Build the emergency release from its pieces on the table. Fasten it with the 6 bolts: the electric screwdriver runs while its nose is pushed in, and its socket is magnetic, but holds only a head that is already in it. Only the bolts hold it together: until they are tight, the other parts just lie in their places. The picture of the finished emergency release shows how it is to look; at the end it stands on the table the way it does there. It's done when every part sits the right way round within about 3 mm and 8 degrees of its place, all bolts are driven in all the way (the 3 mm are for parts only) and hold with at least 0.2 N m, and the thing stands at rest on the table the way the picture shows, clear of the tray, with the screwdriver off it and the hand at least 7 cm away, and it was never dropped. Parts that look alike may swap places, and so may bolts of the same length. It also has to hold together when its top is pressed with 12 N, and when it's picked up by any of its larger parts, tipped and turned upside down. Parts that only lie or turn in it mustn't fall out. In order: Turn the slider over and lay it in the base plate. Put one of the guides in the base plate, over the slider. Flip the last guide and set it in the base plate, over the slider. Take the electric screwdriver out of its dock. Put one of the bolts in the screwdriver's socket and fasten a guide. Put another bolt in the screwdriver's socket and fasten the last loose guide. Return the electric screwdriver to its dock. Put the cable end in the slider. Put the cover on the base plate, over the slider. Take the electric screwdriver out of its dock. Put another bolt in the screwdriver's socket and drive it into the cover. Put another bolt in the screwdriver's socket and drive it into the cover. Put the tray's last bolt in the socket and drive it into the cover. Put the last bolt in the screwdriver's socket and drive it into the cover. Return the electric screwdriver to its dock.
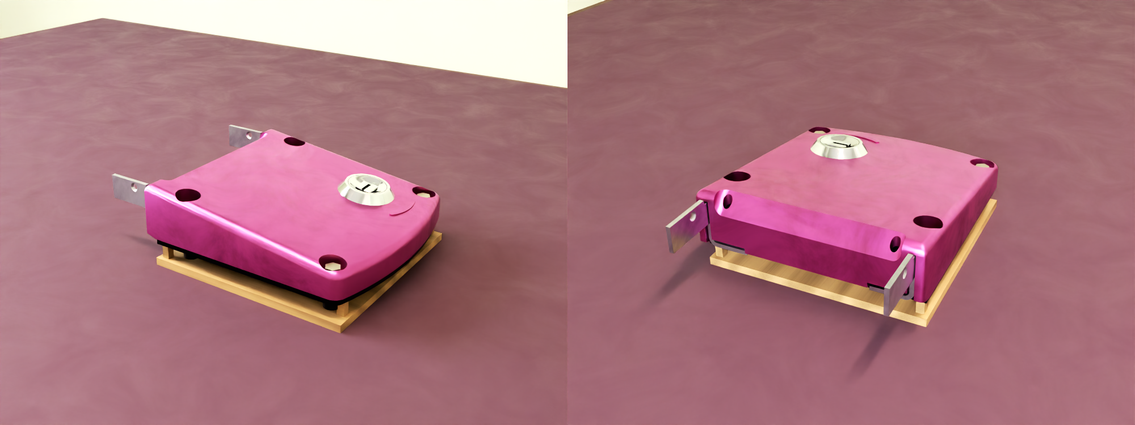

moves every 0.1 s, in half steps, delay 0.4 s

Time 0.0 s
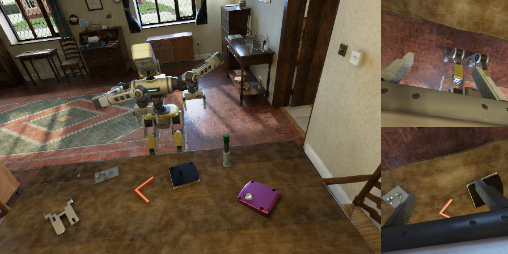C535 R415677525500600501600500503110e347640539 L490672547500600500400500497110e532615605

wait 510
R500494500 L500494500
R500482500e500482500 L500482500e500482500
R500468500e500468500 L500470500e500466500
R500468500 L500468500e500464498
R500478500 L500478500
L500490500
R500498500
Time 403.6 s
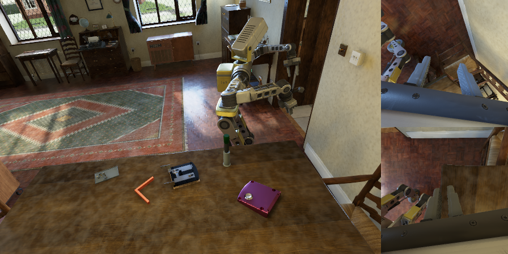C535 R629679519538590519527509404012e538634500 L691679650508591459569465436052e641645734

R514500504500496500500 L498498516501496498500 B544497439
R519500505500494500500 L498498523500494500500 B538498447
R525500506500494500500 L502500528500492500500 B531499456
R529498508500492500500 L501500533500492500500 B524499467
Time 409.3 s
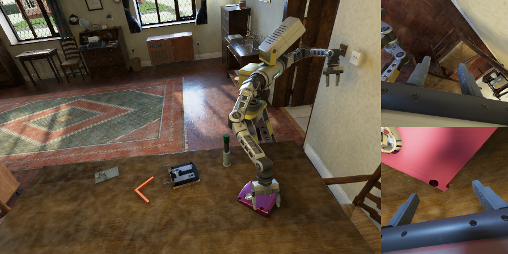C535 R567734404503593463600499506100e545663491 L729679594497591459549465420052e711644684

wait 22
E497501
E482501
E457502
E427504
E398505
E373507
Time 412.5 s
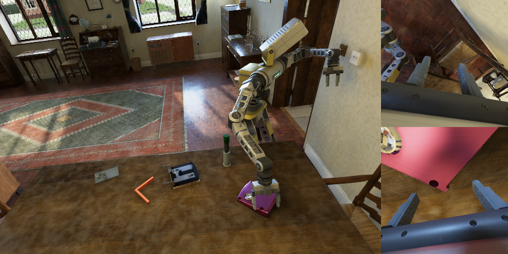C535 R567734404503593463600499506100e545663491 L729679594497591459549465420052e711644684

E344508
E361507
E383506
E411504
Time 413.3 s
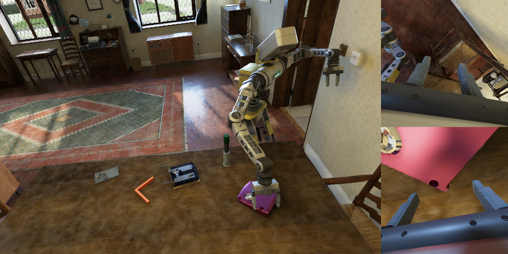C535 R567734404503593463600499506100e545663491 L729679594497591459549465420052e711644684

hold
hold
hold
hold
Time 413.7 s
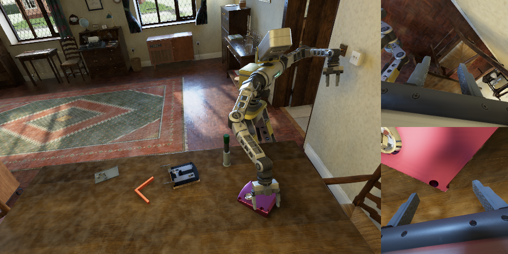C535 R567734404503593463600499506100e545663491 L729679594497591459549465420052e711644684

R500508500
R502522500
R500534500
R498540498
R496538500498500502500
R498530504
R496518510500502500500
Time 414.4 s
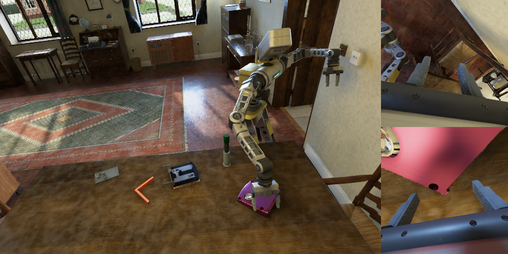C535 R567738404503593463600499506100e546666491 L729679594497591459549465420052e711644684

R496508518
R494502526502506500500
R492500534506512500500
R490502542508516500500
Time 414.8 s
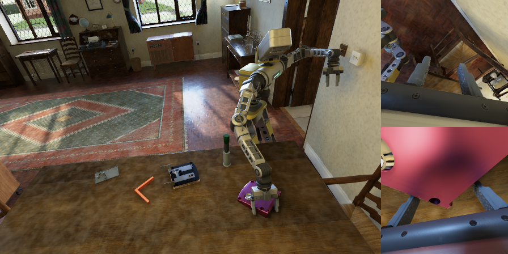C535 R566744405503593462600500506100e548668491 L729679594497591459549465420052e711644684

R492504546508518500500
R494502550510518500500
R494504550510518500500
R492504550510518500500
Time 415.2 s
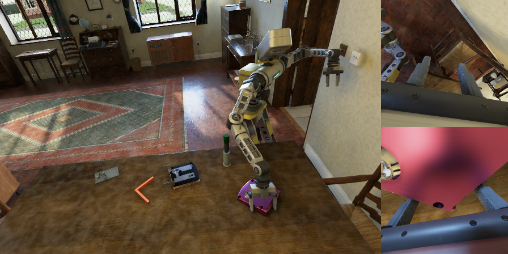C535 R565744410501593464600499500102e544666492 L729679594497591459549465420052e711644684

R492504550510518500500
R494510550508518500500
R496508550508518498500
R498508550510518498500
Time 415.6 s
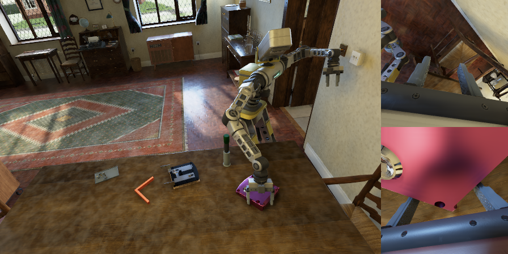C535 R563744418497595468599499487102e538660494 L729679594497591459549465420052e711644684

R502508548510518498500
R504508548510518498500
R505512552510518498500
R505508554510518498500
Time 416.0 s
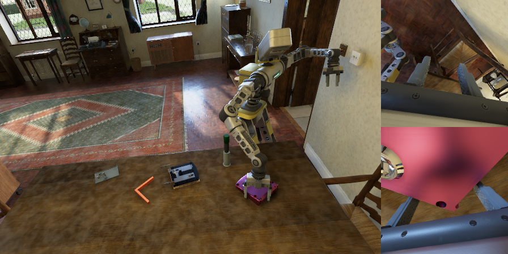C535 R561744427493596473596499472103e535653495 L729679594497591459549465420052e711644684

R507508554510518496500
R509508552510518496500
R513508554510518496500
R517506552510518496500
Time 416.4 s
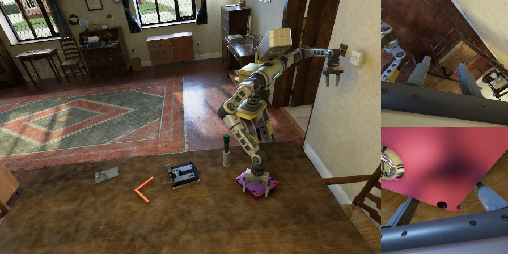C535 R561744434491597477592499462103e534650496 L729679594497591459549465420052e711644684

R517510552512520494500
R517508552510520494500
R518506550510520494500
R520504550508518494500
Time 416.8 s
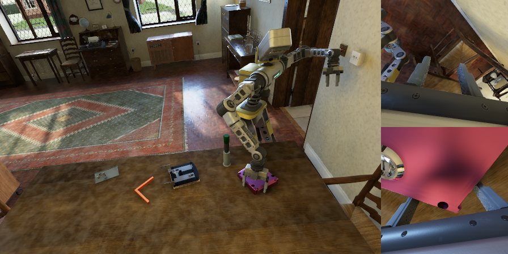C535 R562745444490598483586500450102e532645496 L729679594497591459549465420052e711644684

R520502546508518494500
R520502542508518494500
R522504540506518494500
R524504542506520492500
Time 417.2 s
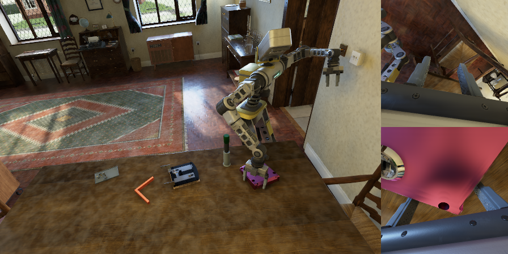C535 R565746453491599489579500439102e532642497 L729679594497591459549465420052e711644684

R526504544508520492500
R528500542506518494500
R530500540506518494500
R532498538506518494500
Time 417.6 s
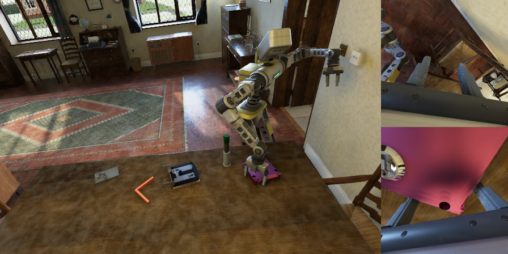C535 R568746460494600493570500429102e532640497 L729679594497591459549465420052e711644684

R534498536504516494500
R540498536504512494500
R544500534504508494500
R546500534502506494500
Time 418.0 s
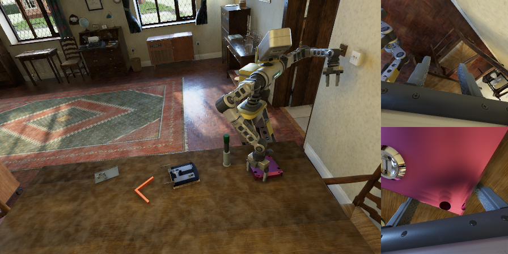C535 R571746467495600497562500421102e532640497 L729679594497591459549465420052e711644684

R548500534
R552500535502500496500
R556500535
R552500531504500496500
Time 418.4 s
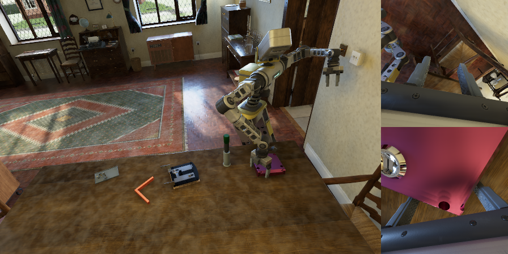C535 R579746474498600499555500417102e532641497 L729679594497591459549465420052e711644684

R546500528
R536500520
R524496512
R512498506
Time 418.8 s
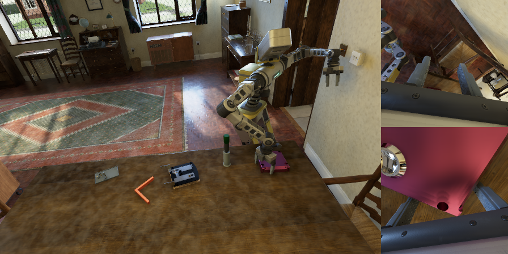C535 R586746480498600499555500417102e533646496 L729679594497591459549465420052e711644684

R506496502
hold
hold
R504502500
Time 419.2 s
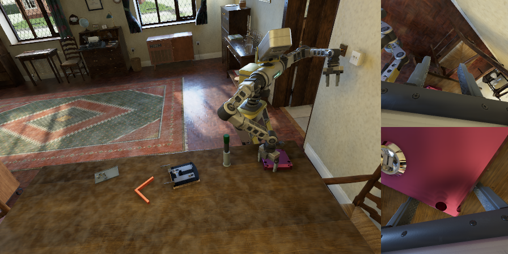C535 R591745483499600500555501417101e534650496 L729679594497591459549465420052e711644684

R504500500
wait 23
R504496500 L498502500500500500503
R500486498 L488506492
R496472496 L476514482502500502500
R488456492 L458524468504498502500
R484446490502498498460 L442532455506498504500
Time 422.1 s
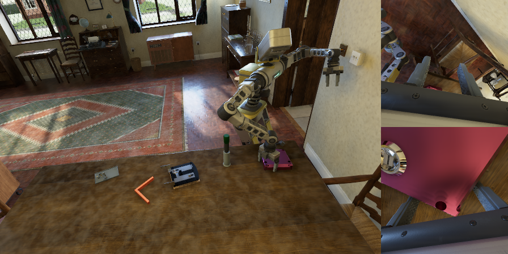C535 R591745483499600500555501417101e533650496 L729679594497591459549465420052e711644684

R484450486506494492460 L433534445506498504500
R490460484512492486475 L429534443506498504500
R492474482516490480500 L427532443506498504500
R494486482516488478500 L425534445506498504500
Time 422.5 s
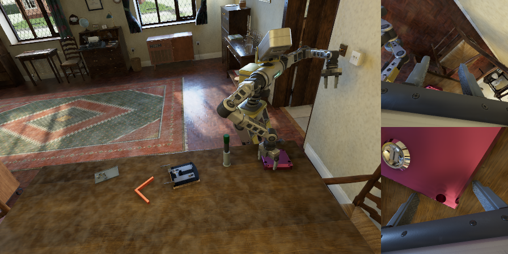C535 R590740482500600500555501417100e533644496 L724682590497592460549467420055e713645682

R496504484514490480500 L423536443506500504500e531508414
R498518490510492486500 L423538439506500504500
R498526496 L423538437506498504500
R500526500 L423536439504498504500
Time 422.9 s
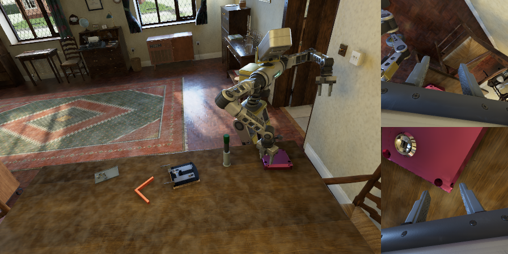C535 R588731478511599510561501421055e531632499 L707691576494593465552473419055e722648664

R500518500500500500500 L423536443504498504500
L425538443506498504500
L427538443506498504500
L429536441506498504500
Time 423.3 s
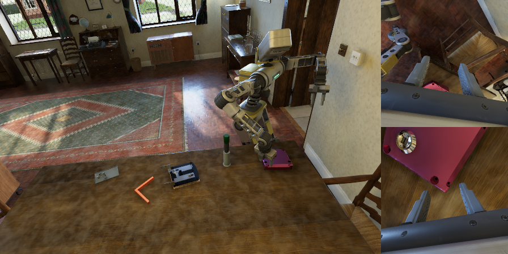C535 R587734477518597516564500424055e531635499 L692698565492595469553478418055e726650648

L431532441506498506500
L433532441504498506500
L431532441504498504500
L429534441506500504500
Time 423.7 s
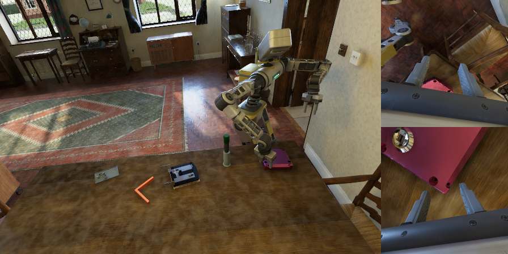C535 R587736477519597516564500424055e531637499 L676706553490596473555483418055e725655625

L427536443506500504500
L427538443504498504500
L429534443504498504500
L429532443506498504500
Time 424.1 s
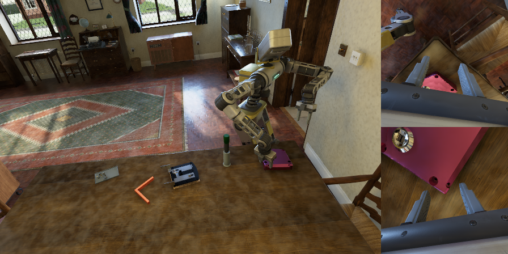C535 R587736477518597516564501424055e531636499 L661713540486596477557489418055e717661605

L429534443506498504500
L429538443504498504500
L438542449504498504500
L452544462
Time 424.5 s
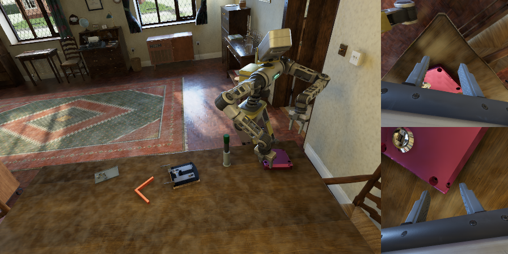C535 R587736477518597516564501424055e531636499 L643722526483597482558495418055e700667585

L474542478
L492534492
L500520498
hold
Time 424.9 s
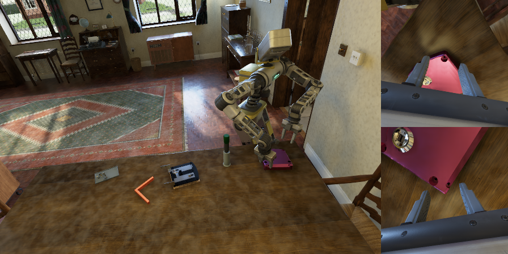C535 R587736477518597516564501424055e531636499 L629731515481597486559500419055e684671576

hold
hold
hold
hold
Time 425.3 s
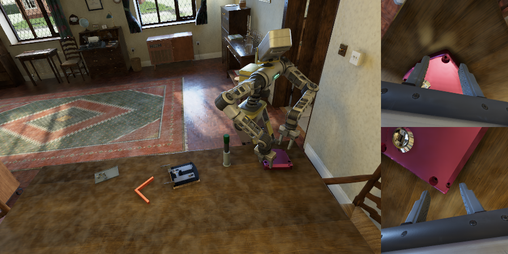C535 R587736477518597516564501424055e531636499 L626736513481597486559500419055e682673576

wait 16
R500502500 L500502500
R500514500 L500514502
R502528500 L498528502500500502500
R502538502 L498536500
R502538504500498500500 L498538498
R504530506 L496532496
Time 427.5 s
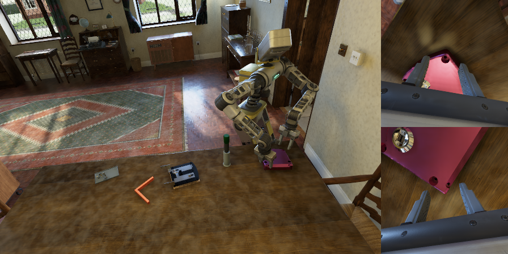C535 R587736477518597516564500424055e531637499 L626737513481597486559500419055e682673576

R506520508 L494520494
R508510510 L494510492
R510502512 L490504490
R514500514 L488500486
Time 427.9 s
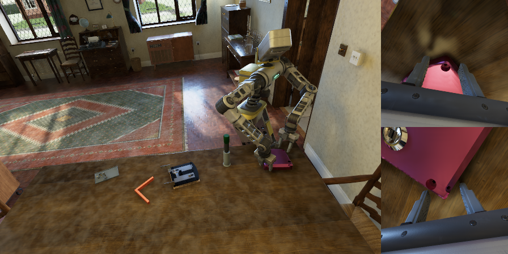C535 R588744477518597516565501424055e532643497 L626745513480597486559500419055e679677577

R516500518 L484498484
R518502520 L484498482
R516500520 L484496484
R516498518 L484498484
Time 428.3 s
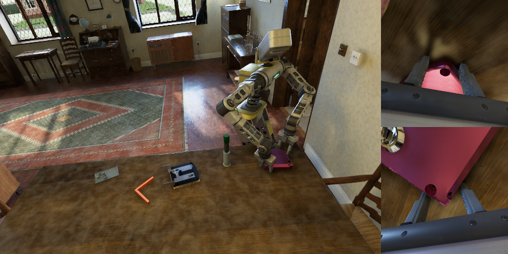C535 R589745478518597515565500424057e532644497 L625747512481597487559501419056e678678576

R516500518 L484496484
hold
hold
hold
